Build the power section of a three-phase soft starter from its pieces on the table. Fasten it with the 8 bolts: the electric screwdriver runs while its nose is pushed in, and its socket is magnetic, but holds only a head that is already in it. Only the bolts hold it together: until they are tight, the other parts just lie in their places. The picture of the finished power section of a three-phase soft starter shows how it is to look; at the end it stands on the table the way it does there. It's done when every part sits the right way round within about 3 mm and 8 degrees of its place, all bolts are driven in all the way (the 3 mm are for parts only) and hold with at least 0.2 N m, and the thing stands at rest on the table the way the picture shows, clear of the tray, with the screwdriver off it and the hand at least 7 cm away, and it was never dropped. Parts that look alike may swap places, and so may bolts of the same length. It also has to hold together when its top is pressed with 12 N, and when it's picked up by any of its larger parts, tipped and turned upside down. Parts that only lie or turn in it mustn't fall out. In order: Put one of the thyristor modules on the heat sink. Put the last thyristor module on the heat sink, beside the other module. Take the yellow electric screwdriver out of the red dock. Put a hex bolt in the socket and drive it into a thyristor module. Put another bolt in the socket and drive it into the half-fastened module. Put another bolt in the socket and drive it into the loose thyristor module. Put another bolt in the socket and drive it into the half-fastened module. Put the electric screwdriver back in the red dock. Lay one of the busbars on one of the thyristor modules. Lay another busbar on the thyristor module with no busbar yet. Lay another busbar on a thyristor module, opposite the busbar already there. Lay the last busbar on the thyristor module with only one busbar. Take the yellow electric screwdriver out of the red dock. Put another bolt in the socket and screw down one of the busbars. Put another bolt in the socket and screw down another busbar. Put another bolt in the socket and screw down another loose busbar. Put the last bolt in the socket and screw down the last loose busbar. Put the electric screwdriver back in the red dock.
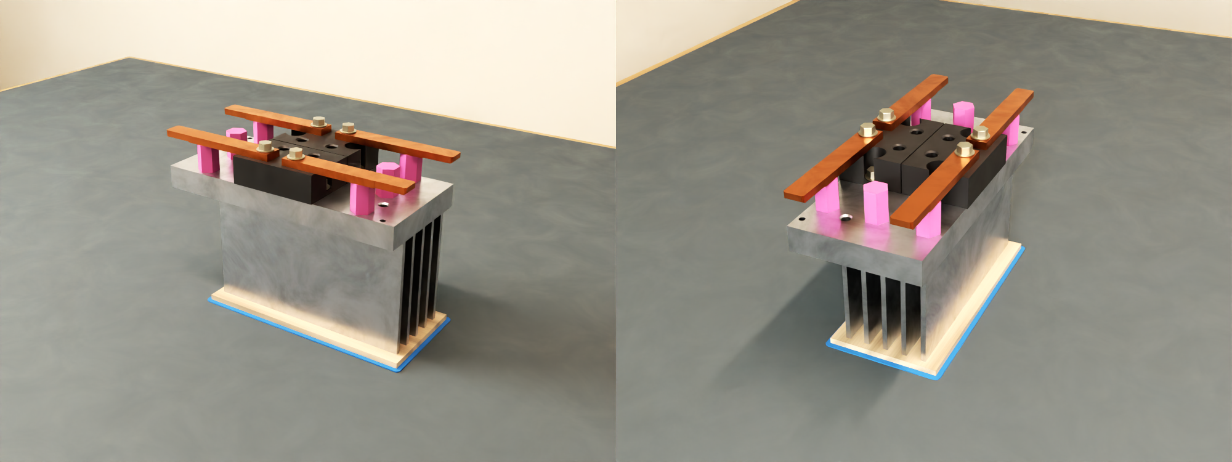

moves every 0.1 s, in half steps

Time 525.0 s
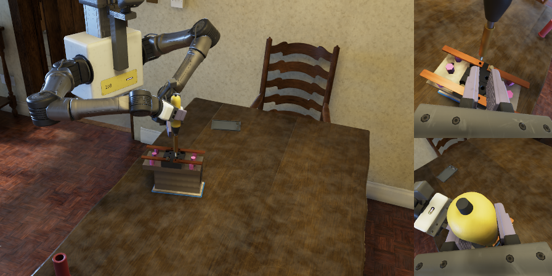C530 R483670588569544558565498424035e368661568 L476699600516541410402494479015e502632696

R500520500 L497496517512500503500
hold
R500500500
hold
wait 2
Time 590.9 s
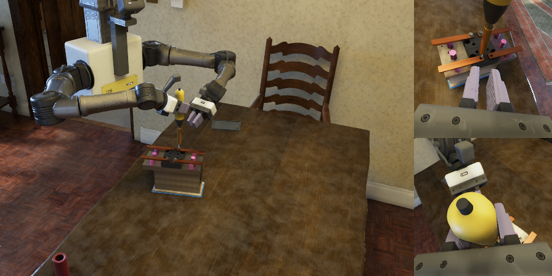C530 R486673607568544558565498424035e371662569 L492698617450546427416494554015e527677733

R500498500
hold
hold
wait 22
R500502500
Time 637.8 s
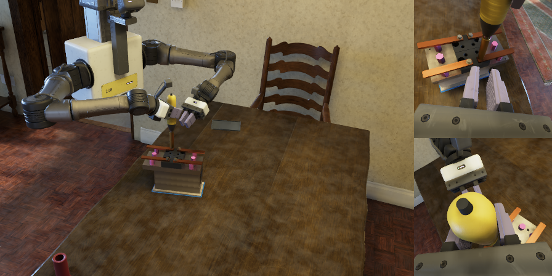C530 R478679608569544558565499424035e363664568 L484699617449546427416494555015e527677732

hold
hold
hold
hold
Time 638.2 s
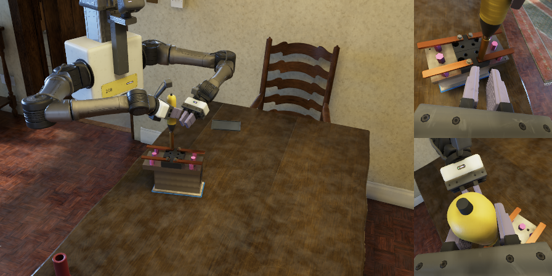C530 R478679608569544558565499424035e363664568 L484699617449546427416494555015e527677732

R500508500
hold
R500508500
R500508500
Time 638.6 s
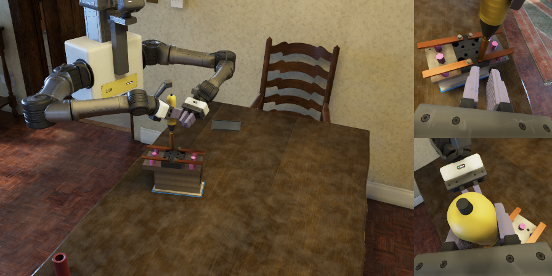C530 R478679608569544558565499424035e363664568 L484699617449546427416494555015e527677732

R500510500
hold
hold
R500508500
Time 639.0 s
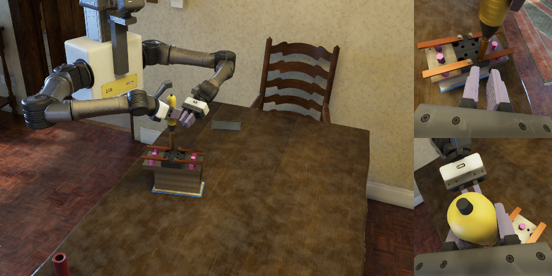C530 R478680608569544558565499424035e363664568 L484699617449546427416494555015e527677732

R500510500
hold
hold
R500510500
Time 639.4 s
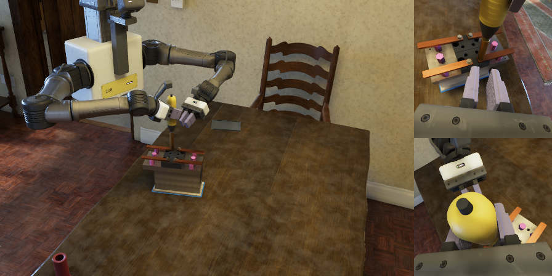C530 R478680608569544558565499424035e363664568 L484699617449546427416494555015e527677732

hold
R500510500
hold
R500510500
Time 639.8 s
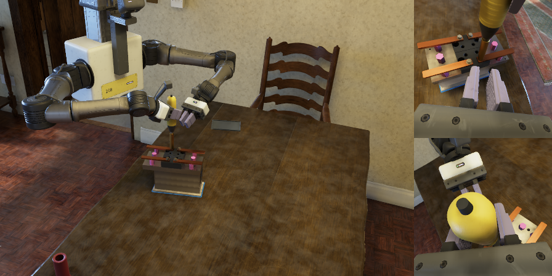C530 R478680608569544558565499424035e363665568 L484699617449546427416494555015e527677732

R500510500
R500510500
R500510500
R500512500497500501500
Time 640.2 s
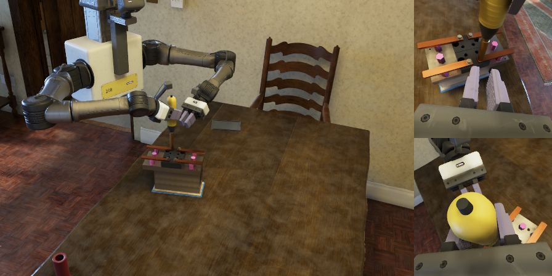C530 R478680608569544558565499424035e363665568 L484699617449546427416494555015e527677732

hold
hold
hold
hold
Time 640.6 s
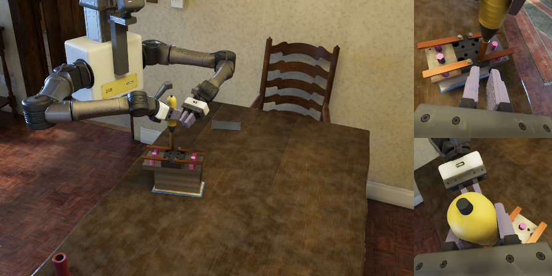C530 R478681608568544558565499424035e364665568 L484699617449546427416494555015e527677732

hold
hold
hold
hold
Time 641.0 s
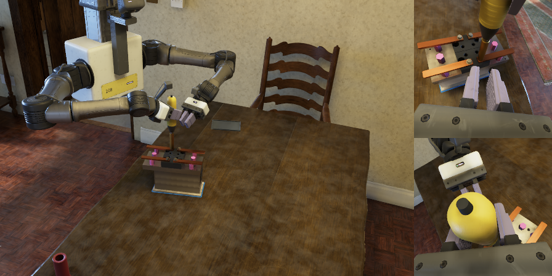C530 R478681608568544558565499424035e363665568 L484699617449546427416494555015e527677732

hold
hold
hold
R498508499e500494500
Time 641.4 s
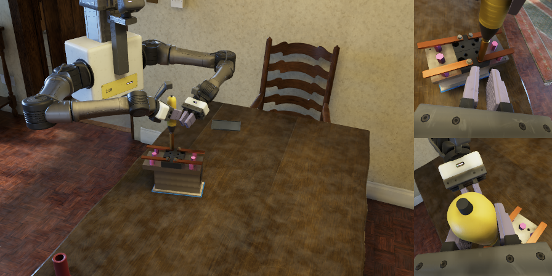C530 R478681608568544558565499424035e363665568 L484699617449546427416494555015e527677732

R498500499
R500488500
R500474500
R500462500
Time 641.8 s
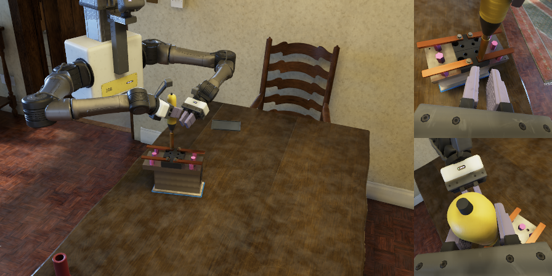C530 R478677608568545558565498424035e364663568 L484699618449546427416494555015e527677732

R501454498
R501464498
R500480500
hold
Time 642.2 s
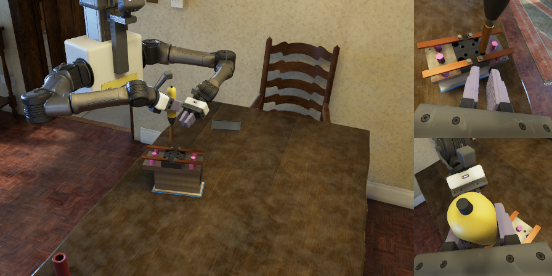C530 R478671608568545558565498424035e364660568 L484699617449546427416494555015e527676732

hold
hold
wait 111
R500490500 L503498507504498498500
R500472500 L512498519508494491500
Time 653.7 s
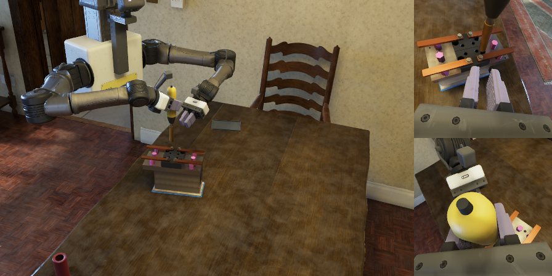C530 R478671608568545558565498424035e364660568 L484699618450547427416494554015e527676732

R494458490500502500500 L522496534514490485500
R485458467500508500500 L528498547517488480500
R470470440500516500500e454486503 L531496553521488477500
R458492419500524500500 L531496553521486477500e496432537
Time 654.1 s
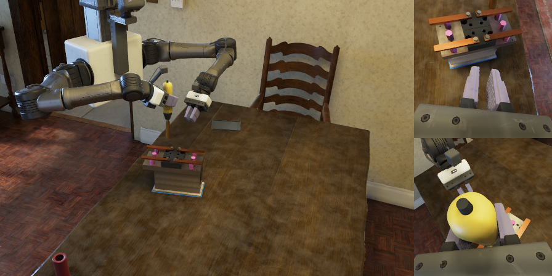C530 R474664600573545552559498419035e359657569 L490698628465563430411501546015e527664739

R452508408500528500500 L531496553521486477500
R453512411500526500500 L529496552521488477500
R459514420500522500500 L529498552521488477500
R467510431500520500500 L529496550521488477500
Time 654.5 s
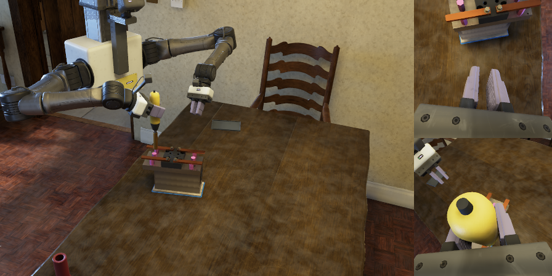C530 R465666582581545539544498410035e346659569 L496698639482576438408510538015e526653746

R467510434500520500500 L529496550518488478500e489458526
R461510425500522500500 L529496550518488478500
R458512422500524500500 L528496551520488479500
R463510429500522500500 L530496551520488479500
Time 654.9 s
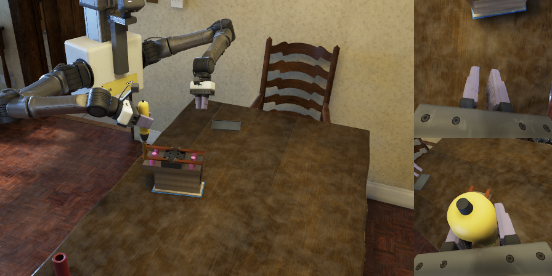C530 R457669566586545525529498404035e337662571 L502697649499585447407519532015e524645752

R466510433500520500500e467504508 L530494551520488479500
R461512425500522500500 L531494553521486477500
R457510420500522500500 L531494553521486477500
R460512427500520500500 L532494556521486477500e486470520
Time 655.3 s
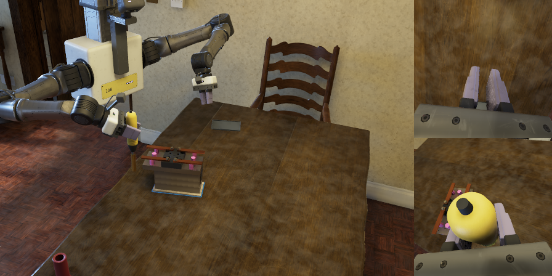C530 R449671551589545513515499401035e330664572 L508696660518590460408530527015e522640756

R464510432500520500500 L528492554519488476500
R463510429500522500500 L524492545517490480500
R459510424500522500500 L517496531513492487500
R458512422500522500500
